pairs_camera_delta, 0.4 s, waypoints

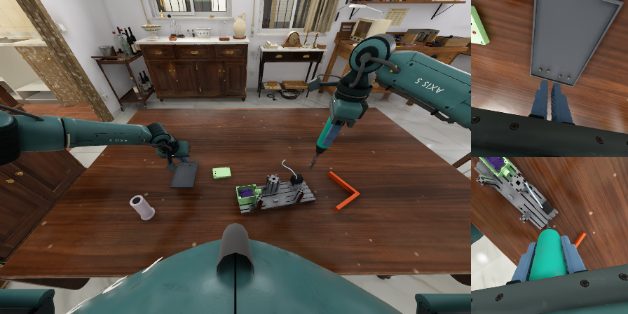R 270 -59 462, -1 70 71, 35 -66 66, 36. L -224 9 685, 10 37 92, -100 6 8, 7. Base. Head 0 45. Camera 556, 0 -71 -71

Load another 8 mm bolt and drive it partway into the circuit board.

R: position x=+0 y=+1 z=+0 rotation rx=+0.2 ry=-0.3 rz=-0.6 grip=-36 | L: position x=-14 y=+1 z=+24 rotation rx=+2.1 ry=+3.9 rz=+10.8 grip=+1
